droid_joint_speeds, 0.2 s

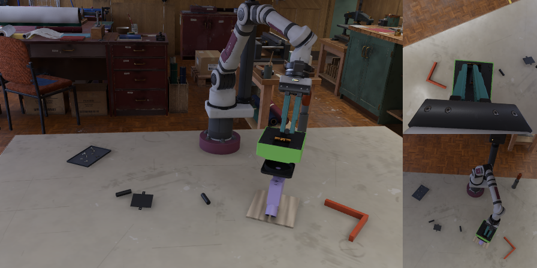R joints -16 26 77 -39 70 -147, 512 76 293, 38 -20 -90, -47 -88 -1, 13. Camera 1390 -289 674, -91 14 -40, 14 99 3

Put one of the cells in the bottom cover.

[0.02, 0.01, 0.08, 0.07, -0.10, -0.01, 0.91]
